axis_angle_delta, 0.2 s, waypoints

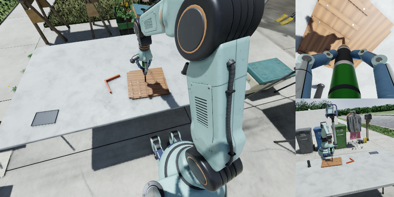R 520 94 163, 1 1 -100, 100 -1 1, 28, tips 0 -24 146, 18 10 146, -18 11 146. Base. Head -14 62. Camera 38 194 651, 46 -11 -88, -24 -97 0

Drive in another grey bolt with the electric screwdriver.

position: -0.1 0.0 -1.8; rotation: -0.45 0.89 -0.09 0.8; gripper: 1.3; thumb: 0.0 2.8 -1.6; index: -3.2 -1.9 -2.5; middle: 3.3 -2.0 -2.6
base: 0.0 0.0 0.0
head: -0.1 -0.1
